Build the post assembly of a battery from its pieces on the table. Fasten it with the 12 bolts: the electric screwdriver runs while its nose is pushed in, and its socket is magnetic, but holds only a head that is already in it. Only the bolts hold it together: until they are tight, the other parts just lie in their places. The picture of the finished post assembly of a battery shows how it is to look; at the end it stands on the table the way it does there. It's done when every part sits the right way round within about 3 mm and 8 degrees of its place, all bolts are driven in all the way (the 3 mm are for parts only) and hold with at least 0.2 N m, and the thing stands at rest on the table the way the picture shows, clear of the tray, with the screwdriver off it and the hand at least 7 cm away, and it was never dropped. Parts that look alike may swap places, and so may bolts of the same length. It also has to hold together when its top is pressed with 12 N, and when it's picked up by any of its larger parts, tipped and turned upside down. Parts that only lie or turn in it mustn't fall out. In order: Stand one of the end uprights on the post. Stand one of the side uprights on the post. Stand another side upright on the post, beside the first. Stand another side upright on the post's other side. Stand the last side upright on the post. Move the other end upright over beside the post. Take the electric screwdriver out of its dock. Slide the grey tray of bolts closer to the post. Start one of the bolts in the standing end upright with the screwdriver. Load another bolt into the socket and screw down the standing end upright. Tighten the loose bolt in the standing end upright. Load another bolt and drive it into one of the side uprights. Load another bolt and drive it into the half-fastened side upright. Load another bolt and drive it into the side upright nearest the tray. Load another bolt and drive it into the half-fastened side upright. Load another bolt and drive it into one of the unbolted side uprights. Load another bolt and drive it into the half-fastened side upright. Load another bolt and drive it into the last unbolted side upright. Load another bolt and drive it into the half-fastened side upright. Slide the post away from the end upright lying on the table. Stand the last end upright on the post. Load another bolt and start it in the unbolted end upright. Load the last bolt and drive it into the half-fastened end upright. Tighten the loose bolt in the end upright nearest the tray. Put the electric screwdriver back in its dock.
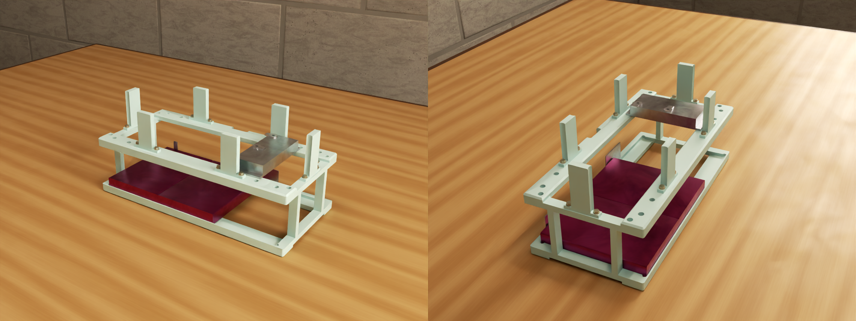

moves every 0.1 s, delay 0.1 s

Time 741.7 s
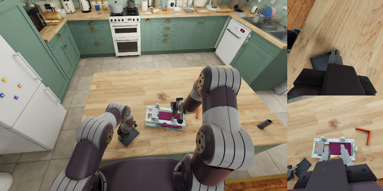C550 R554672372495577564600499508035e553563310 L455739338460590484463500593002e472622322

R501500499
R501500499
R500500498
R500500498
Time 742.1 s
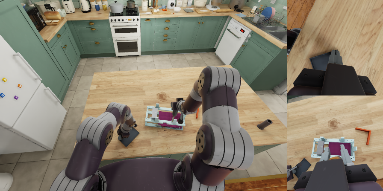C550 R554673372495577564600499508035e554564310 L455739338460590484463500593002e472622322

R499501498
R499501499
R499500499
R499499498
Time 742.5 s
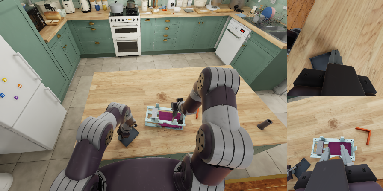C550 R555674372495577564600499508035e554564311 L455739338460590484463500593002e472622322

R499499498
R499499499
R499500499
hold
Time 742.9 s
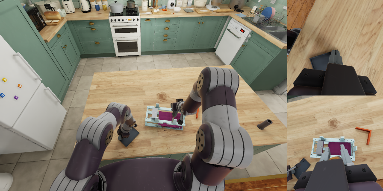C550 R554675372495577564600499508035e554565312 L455739338460590484463500593002e472622322

R500499499
R500499498
R499500498
R499500498
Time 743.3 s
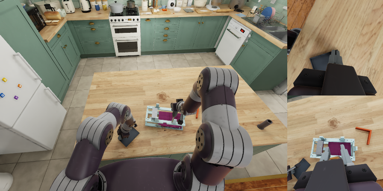C550 R555675372495577564600499508035e554565312 L455739338460590484463500593002e472622322

R499500499
hold
R499499498
R499498498
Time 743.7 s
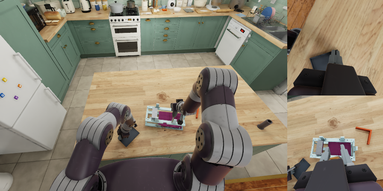C550 R555676372495577564600499508035e554566312 L455739338460590484463500593002e472622322

hold
hold
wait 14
R499499499
R499502499
